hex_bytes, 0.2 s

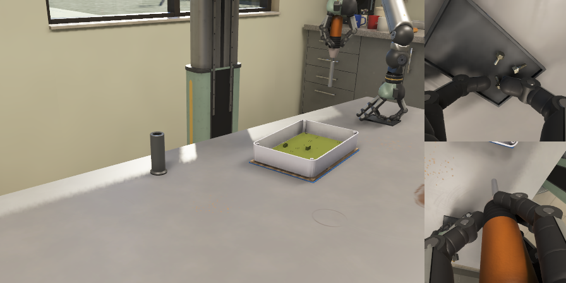R 404 195 1443, -5 100 4, -93 -6 37, 30, tips 0 -20 144, 23 8 147, 0 27 146, -23 6 147. L 666 504 1575, 0 100 0, 99 0 -12, 9, tips 0 14 129, 23 -103 129, 0 -12 131, -23 -101 131. Base. Camera 514, 0 35 94, 100 -1 0

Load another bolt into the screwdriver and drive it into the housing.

800800800800800800E2380080080080080080080080080080080080080180683C800800800ED6800800800800800800800800800800800800800800800
